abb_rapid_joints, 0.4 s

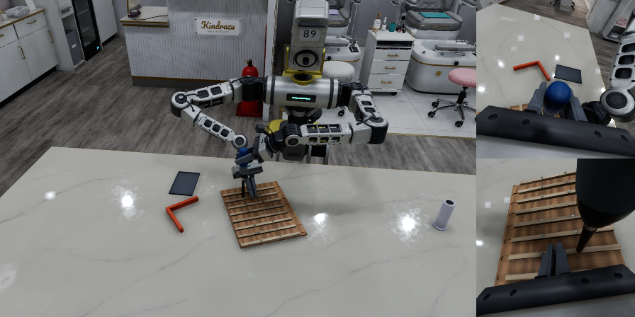R joints 84 63 -116 134 -159 46 -109, 410 -155 32, 61 34 -72, 49 -87 0, 4. L joints 91 9 -90 88 -75 33 -17, 427 -207 206, 3 -85 -53, -100 -3 0, 34. Torso joints 317. Base. Camera 1492 -57 940, -82 -12 -57, -15 99 0
T_ROB_R: MoveAbsJ [84.2,63.4,-115.7,133.8,-158.9,45.7,-108.9], vmax, fine, tool0;
T_ROB_R: g_MoveTo 4.5;
T_ROB_L: MoveAbsJ [91.0,8.8,-90.3,87.8,-74.5,32.6,-17.0], vmax, fine, tool0;
T_ROB_L: g_MoveTo 34.2;
Set_torso [316.8];
Set_base [0.0,0.0,0.0];

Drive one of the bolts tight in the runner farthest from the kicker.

T_ROB_R: MoveAbsJ [84.1,63.2,-115.9,133.4,-158.4,45.7,-109.0], vmax, fine, tool0;
T_ROB_R: g_MoveTo 7.0;
T_ROB_L: MoveAbsJ [90.3,9.0,-90.6,87.7,-74.6,32.4,-17.6], vmax, fine, tool0;
T_ROB_L: g_MoveTo 0.3;
Set_base [-0.1,0.0,0.0];
